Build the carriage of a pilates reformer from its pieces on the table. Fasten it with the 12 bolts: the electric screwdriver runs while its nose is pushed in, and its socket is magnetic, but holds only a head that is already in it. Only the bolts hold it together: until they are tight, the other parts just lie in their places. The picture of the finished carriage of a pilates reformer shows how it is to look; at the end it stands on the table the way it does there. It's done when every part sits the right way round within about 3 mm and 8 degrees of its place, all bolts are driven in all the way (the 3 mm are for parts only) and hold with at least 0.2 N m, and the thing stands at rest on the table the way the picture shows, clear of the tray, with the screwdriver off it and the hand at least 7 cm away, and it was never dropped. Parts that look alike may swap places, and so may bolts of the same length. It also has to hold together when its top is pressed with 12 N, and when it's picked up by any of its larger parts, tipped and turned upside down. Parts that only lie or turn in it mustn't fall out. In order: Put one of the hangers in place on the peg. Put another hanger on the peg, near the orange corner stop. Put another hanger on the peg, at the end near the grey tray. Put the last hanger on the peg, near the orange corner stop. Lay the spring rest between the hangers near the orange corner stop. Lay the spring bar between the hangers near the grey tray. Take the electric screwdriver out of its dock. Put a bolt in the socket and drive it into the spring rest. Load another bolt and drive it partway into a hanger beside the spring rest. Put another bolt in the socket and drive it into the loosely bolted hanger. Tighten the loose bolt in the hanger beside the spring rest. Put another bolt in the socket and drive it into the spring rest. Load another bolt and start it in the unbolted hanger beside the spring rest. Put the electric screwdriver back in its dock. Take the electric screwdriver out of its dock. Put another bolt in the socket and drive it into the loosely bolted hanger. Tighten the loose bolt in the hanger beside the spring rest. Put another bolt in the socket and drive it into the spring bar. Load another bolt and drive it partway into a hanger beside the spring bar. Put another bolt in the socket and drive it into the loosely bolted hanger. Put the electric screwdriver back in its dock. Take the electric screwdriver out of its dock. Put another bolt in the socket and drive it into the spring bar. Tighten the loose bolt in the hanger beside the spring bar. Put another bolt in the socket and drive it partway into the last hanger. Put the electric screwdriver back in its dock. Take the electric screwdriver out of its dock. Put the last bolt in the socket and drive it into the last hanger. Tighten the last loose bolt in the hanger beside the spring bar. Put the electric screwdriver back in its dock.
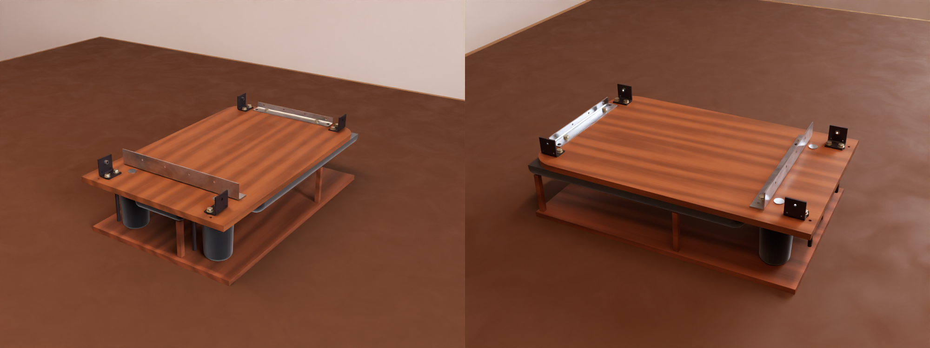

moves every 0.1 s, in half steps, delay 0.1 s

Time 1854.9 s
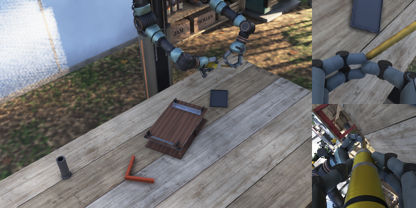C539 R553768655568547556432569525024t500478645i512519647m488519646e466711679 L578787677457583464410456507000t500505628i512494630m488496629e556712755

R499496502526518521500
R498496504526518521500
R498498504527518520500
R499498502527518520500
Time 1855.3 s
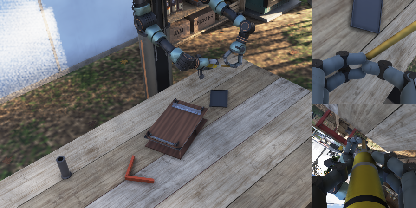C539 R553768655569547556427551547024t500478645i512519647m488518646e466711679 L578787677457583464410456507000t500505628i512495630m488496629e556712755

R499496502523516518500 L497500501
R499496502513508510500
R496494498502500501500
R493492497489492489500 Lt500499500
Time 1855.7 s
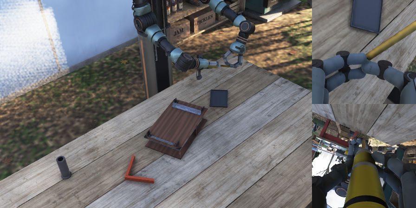C539 R553768654568547556427539556024t500478645i512519647m488518646e466711679 L578788677457583464410456507000t500505628i512495630m488496629e556712755

R489490495479486483500
R486488492476484479500 L499496502
R485488489476484479500
R485488489476482479500 L499500502
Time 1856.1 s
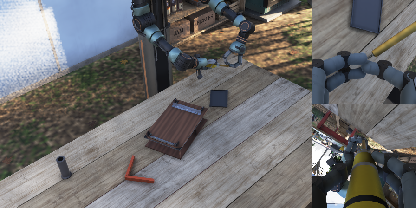C539 R550766652569547556429558540024t500478645i512519647m488518646e464711678 L578787676457583464410456507000t500505628i512496629m488496629e556712755

R486490492477484482500
R491492496486490488500
hold
R499496502500500500500
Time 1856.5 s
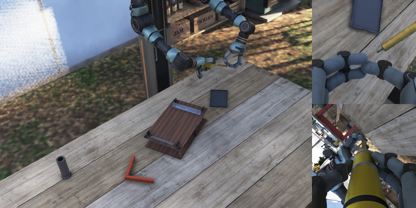C539 R549765651568547556432568527024t500478645i512519647m488518646e462711678 L578788676457583464410456507000t500505628i512496629m488496629e556712755

hold
hold
hold
hold
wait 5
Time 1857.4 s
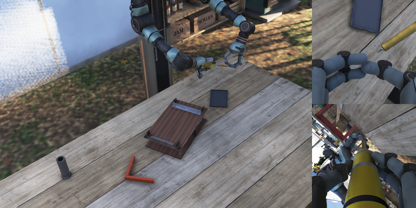C539 R549765651568547556431567528024t500478645i512519647m488518646e462711678 L578788676457583464410456507000t500505628i512496629m488496629e556712755

hold
hold
hold
hold
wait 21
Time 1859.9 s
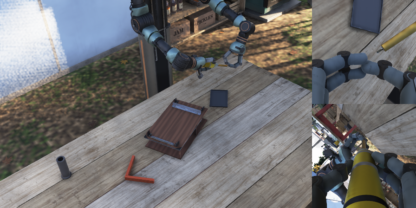C539 R549765651568547556431567528024t500478645i512519647m488518646e462711678 L578788676457583464410456507000t500505628i512496629m488496629e556712755

hold
hold
hold
hold
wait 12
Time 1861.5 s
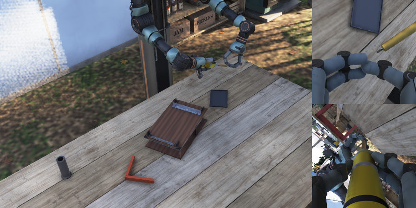C539 R549765651568547556431567528024t500478645i512519647m488518646e462711678 L578788676457583464410456507000t500505628i512496629m488496629e556712755

hold
hold
hold
hold
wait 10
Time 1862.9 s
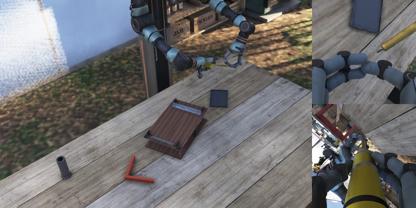C539 R549765651568547556431567528024t500478645i512519647m488518646e462711678 L578788676457583464410456507000t500505628i512496629m488496629e556712755

hold
hold
hold
hold
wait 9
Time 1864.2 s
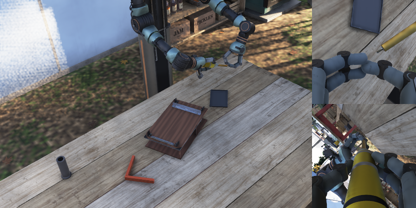C539 R549765651568547556431567528024t500478645i512519647m488518646e462711678 L578788676457583464410456507000t500505628i512496629m488496629e556712755

hold
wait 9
R496498498498500504500 L504496506501500498500m500501500
R495496487495498513500 L517494518503504493500t500501500i500498500m500499500
R494494472489498526500 L532492533507506488500t500505501i500495501m500495501
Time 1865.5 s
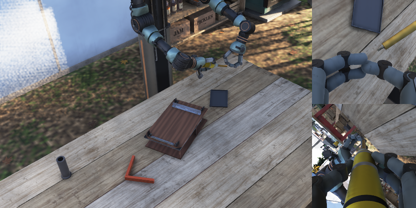C539 R548765651567549556430566527024t500478645i512519647m488518646e462711678 L579787677458584465410458507000t500505628i512496629m488496630e556712755

R491496449484500539500 L552492547510510480500t500507501i500493501m500494501
R487496432479502550500 L568492561514512476500m500495501
R484488418476508553500 L573488569516512472500
R480482416474514552500 L574486572519512471500
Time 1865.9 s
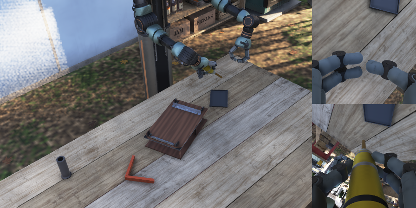C539 R546765638548574548413544521024t500478645i512519647m488518646e468709672 L592786688469592475405471511005t500512629i512490630m488490631e559712760

R475476414473520549500 L576484573519512471500
R474468416473522545500 L573480569518512473500
R474462422472524541500 L566478566520512473500
R472456426472526536500 L558476559519510475500
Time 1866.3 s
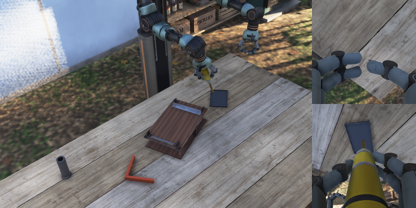C539 R540760616520595523406513531024t500478645i512519647m488518646e477705665 L611782705491599492402492519006t500512629i512489630m488489631e564711769

R473454428474528532500 L544482544514506482500
R475456435476526527500 L530490527509504489500
R480468455482520518500 L513496512504502495500
R486478471487514512500
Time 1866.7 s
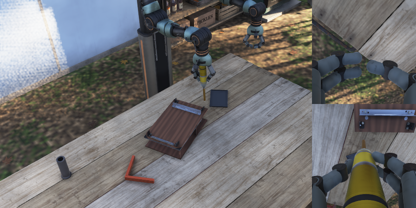C539 R534752602503600504412501547024t500478645i512519647m488518646e481702661 L619780712500600499402500522006t500512629i512489630m488489631e566710772

R492488488493506506500 L497498501
hold
hold
hold
hold
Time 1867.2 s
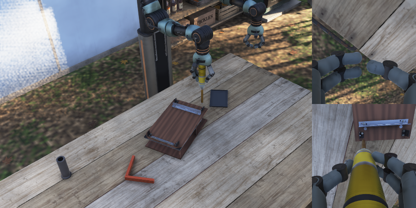C539 R533751600500600501413500550024t500478645i512519647m488518646e482701661 L618780712500600499402500522006t500512629i512489630m488489631e566710771

hold
hold
hold
hold
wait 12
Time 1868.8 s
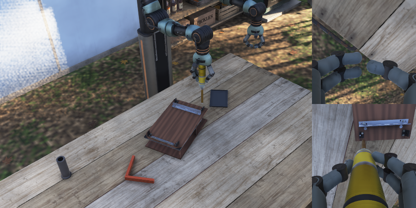C539 R533751600500600501413500550024t500478645i512519647m488518646e482701661 L618780712500600499402500522006t500512629i512489630m488489631e566710771

hold
hold
hold
hold
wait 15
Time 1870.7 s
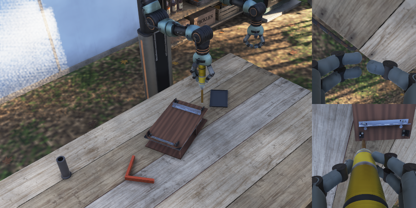C539 R533751600500600501413500550024t500478645i512519647m488518646e482701661 L618780712500600499402500522006t500512629i512489630m488489631e566710771

hold
hold
hold
hold
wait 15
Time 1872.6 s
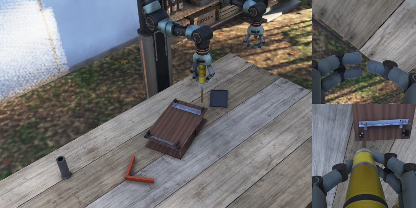C539 R533751600500600501413500550024t500478645i512519647m488518646e482701661 L618780712500600499402500522006t500512629i512489630m488489631e566710771

hold
hold
hold
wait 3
R499502497
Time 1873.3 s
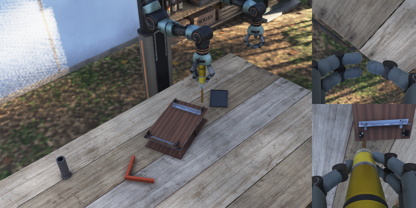C539 R533751600500600501413500550024t500478645i512519647m488518646e482701661 L618780712500600499402500522006t500512629i512489630m488489631e566710771

R499512491
R499516491
R499514493
R498512499
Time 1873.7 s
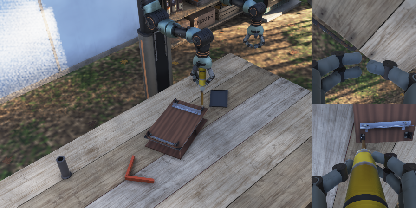C539 R534755598500600501413500550023t500478645i512519647m488518646e482701659 L618780712500600499402500522006t500512629i512489630m488489631e566710771

R497510501
R498506504
hold
hold
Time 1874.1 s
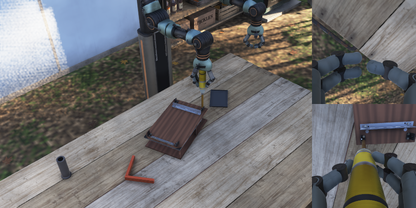C539 R534757598500600501413500550023t500478645i512519647m488518646e482701659 L618780712500600499402500522006t500512629i512489630m488489631e566710771

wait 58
R497496503
R497498503
hold
hold
R497498501
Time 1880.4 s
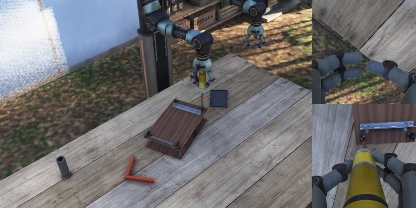C539 R534758599500600501413500550023t500478645i512519647m488518646e482701659 L618780712500600499402500522006t500512629i512489630m488489631e566710771

hold
R497498501
R499498502
hold
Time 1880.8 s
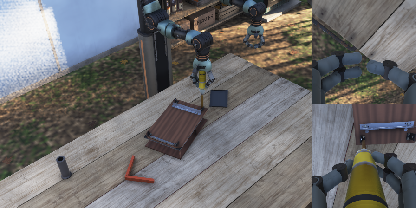C539 R534758598500600501413500550023t500478645i512519647m488518646e482701659 L618780712500600499402500522006t500512629i512489630m488489631e566710771

hold
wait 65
R497496503
hold
R497498503
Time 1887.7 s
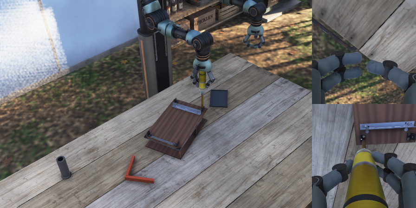C539 R534758599500600501413500550023t500478645i512519647m488518646e482701660 L618780712500600499402500522006t500512629i512489630m488489631e566710771

R497500501
R497500501
R497498501
R499498502
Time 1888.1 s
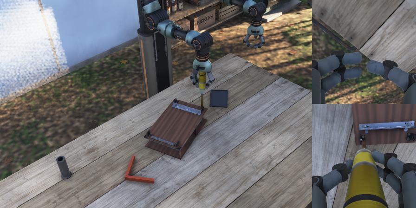C539 R533759599500600501413500550023t500478645i512519647m488518646e482701660 L618780712500600499402500522006t500512629i512489630m488489631e566710771

hold
R499498502
hold
R497498501
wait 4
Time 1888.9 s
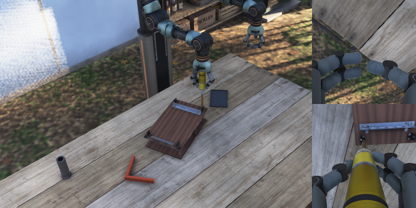C539 R533759599500600501413500550023t500478645i512519647m488518646e482701659 L618780712500600499402500522006t500512629i512489630m488489631e566710771

hold
hold
hold
hold
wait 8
